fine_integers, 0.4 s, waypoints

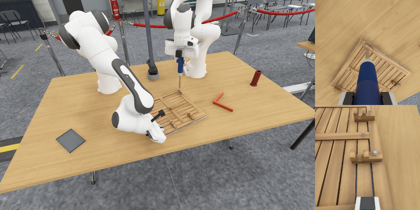R 590 -81 793, -15 76 -63, 98 21 1, 0. L 290 127 1020, 0 0 -100, 64 77 0, 33. Camera 1155 -205 1467, -74 14 -65, 23 97 -5
58957,-8113,79342,-14801,-18382,-7225,0,28976,12713,101966,10715,29507,-4,3291

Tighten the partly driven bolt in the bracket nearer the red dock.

58665,-8136,78548,-14855,-18363,-7130,19,28725,12624,101999,10726,29518,-22,13
